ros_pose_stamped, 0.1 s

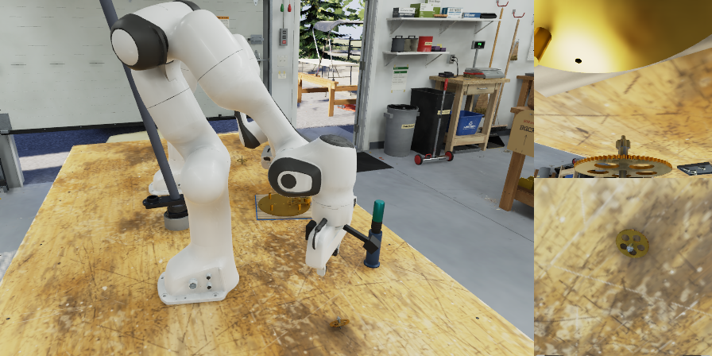R 287 -596 171, 1 1 -100, -73 -69 -1, 70. L 473 128 94, 33 40 -86, -78 63 -1, 4. Camera -75 -1236 654, 29 88 -37, 95 -32 0
right_pose: {position: {x: 0.2870, y: -0.5960, z: 0.1706}, orientation: {x: -0.919, y: 0.395, z: -0.003, w: 0.005}}
right_gripper: {position: 0.0699}
left_pose: {position: {x: 0.4726, y: 0.1280, z: 0.0944}, orientation: {x: -0.417, y: 0.868, z: 0.111, w: 0.245}}
left_gripper: {position: 0.0038}

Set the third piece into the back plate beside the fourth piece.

right_pose: {position: {x: 0.2828, y: -0.6016, z: 0.1696}, orientation: {x: -0.916, y: 0.401, z: 0.000, w: 0.000}}
left_pose: {position: {x: 0.4576, y: 0.0755, z: 0.0974}, orientation: {x: -0.290, y: 0.919, z: 0.071, w: 0.257}}
left_gripper: {position: 0.0000}
